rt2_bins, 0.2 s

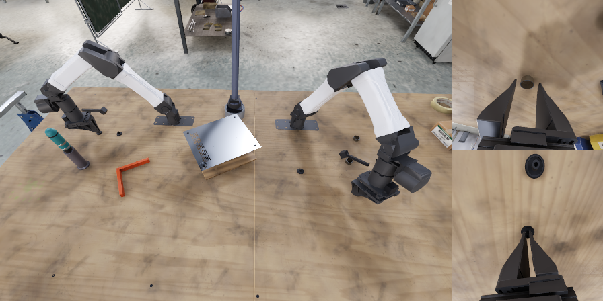R 164 -646 20, 3 2 -100, 96 29 3, 7. L 408 473 21, 19 9 -98, -45 89 0, 42. Camera 806 51 719, -62 -8 -78, -8 100 -4

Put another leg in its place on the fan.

0 128 128 128 128 128 128 246 128 128 125 128 128 128 113
